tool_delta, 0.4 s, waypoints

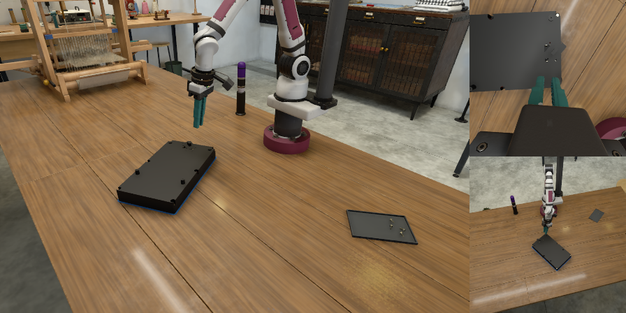R -110 397 863, -14 99 8, 43 -1 90, 11. Camera 538, 1 52 86, 100 -1 0

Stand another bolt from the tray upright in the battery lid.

R389407501508498460500
